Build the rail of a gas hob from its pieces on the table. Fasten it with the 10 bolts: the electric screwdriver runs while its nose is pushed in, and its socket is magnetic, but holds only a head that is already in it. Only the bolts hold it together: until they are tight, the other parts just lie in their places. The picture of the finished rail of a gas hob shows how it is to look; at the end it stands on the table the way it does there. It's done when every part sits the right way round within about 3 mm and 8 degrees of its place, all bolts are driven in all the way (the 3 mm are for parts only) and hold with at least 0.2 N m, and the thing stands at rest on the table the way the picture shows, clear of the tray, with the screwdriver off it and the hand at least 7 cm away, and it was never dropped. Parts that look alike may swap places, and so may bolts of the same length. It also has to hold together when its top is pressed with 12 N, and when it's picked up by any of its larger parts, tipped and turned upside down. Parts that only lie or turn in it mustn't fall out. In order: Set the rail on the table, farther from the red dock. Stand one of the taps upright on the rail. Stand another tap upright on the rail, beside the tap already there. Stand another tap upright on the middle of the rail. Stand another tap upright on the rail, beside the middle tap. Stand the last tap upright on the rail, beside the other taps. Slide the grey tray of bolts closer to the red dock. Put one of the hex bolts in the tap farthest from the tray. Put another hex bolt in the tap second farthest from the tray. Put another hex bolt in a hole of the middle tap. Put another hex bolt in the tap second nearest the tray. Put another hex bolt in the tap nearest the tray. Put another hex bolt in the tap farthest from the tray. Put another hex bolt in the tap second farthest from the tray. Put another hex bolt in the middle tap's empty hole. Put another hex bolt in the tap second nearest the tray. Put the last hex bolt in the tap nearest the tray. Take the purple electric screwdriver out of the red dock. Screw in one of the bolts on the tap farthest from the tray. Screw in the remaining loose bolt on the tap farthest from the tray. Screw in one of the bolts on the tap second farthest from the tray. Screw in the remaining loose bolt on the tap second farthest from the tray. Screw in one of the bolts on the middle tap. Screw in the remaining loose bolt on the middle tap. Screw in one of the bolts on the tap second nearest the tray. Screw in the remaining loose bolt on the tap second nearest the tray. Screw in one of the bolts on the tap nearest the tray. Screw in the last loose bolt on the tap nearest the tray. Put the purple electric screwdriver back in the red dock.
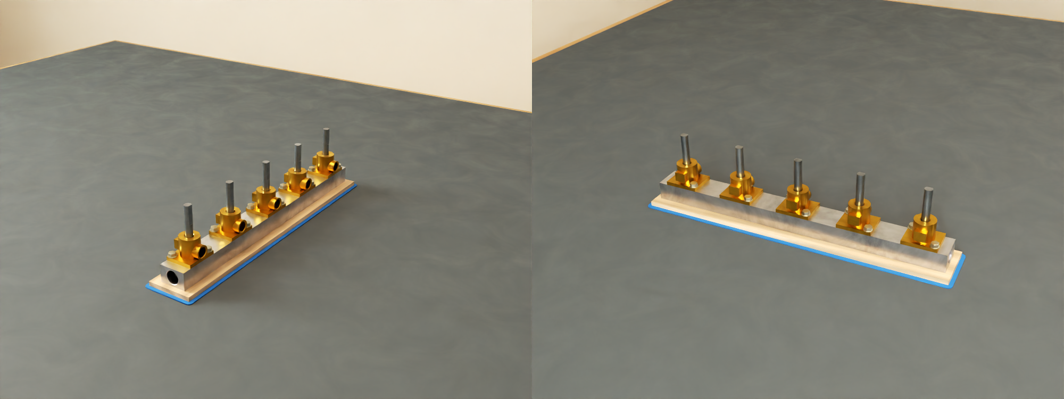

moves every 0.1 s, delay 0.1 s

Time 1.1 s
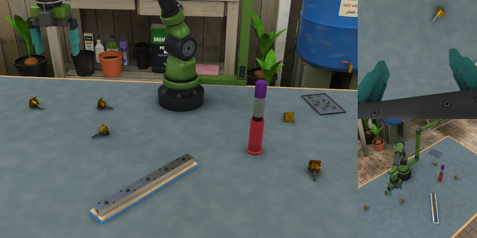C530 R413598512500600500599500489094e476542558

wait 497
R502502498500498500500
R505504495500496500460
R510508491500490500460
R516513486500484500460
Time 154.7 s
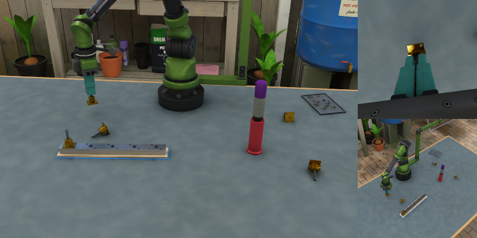C530 R423648551500600500546500411006e484542552

R503493474500465500500
R503493474500466500500
R504494473500466500500
R505495473499466500500
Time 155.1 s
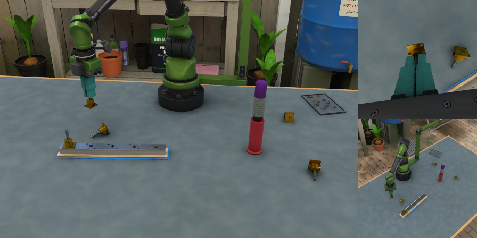C530 R425645539500600501585500447006e485541554

R505495474499465499500
R504496474500465499500
R503497474500465500500e500503491
R504497474500466500500
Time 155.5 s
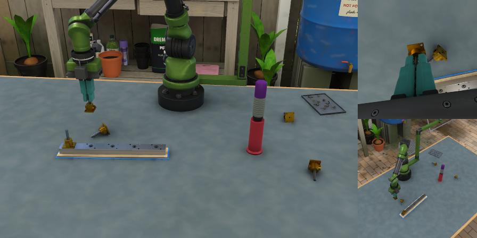C530 R427643528500600500600500496006e485541553

R505497473500466500500
R505498473500465500500
R505500473500465500500
R504500473500465500500
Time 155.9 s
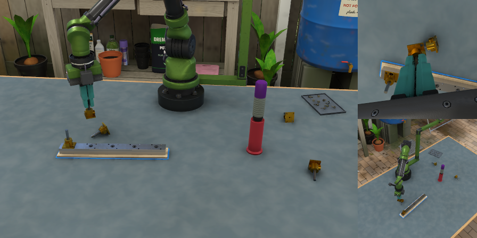C530 R429642516500600501589500546006e485543549

R504500472499465500500
R505501472499466500500
R505504474500466500500
R505507476500467500500
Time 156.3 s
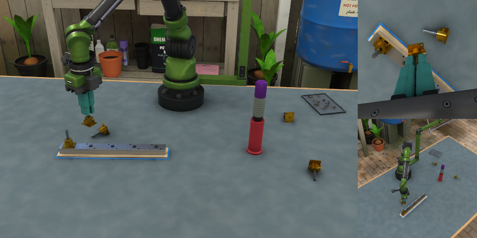C530 R431642504500600500554500584006e483545545

R504509477500471500500
R503510480500477500500
R503510485500483500500
R502511490500489500500
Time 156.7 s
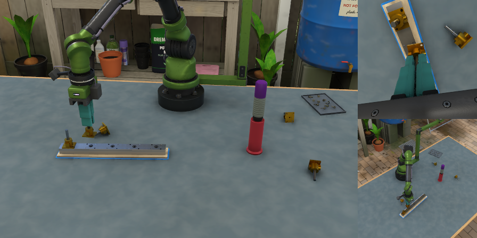C530 R432646495500600501513499599006e480548540

R501511494
R500510497500499500500
R500507499
R500504500
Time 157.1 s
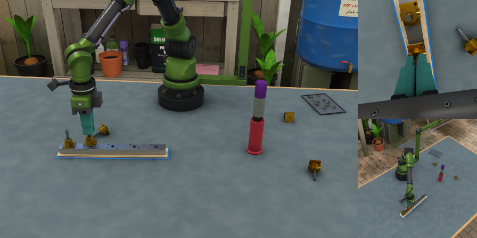C530 R433651492500600501503499600006e478550537

hold
hold
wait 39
R500500501
R500501501500499500500
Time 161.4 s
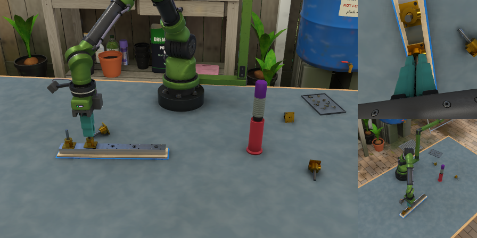C530 R433652492500600501503499600006e478551537

R500502501
R499502502
R499502502
R500501499
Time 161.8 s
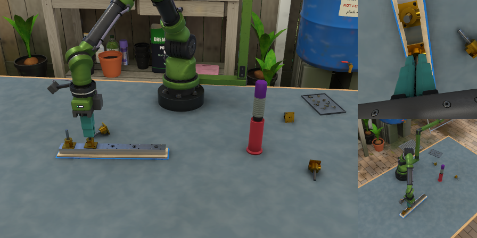C530 R433653492500600501502499600006e478551537

R500501498
R500501500
R500501502500500500500
R500502500
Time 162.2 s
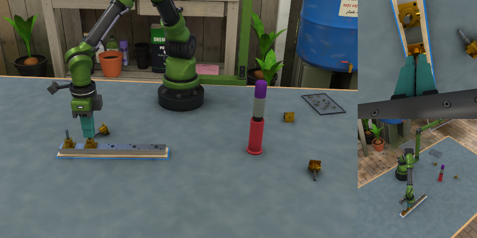C530 R433653492500600501502499600006e478551536

R500502497
R500502498
R500502500
hold
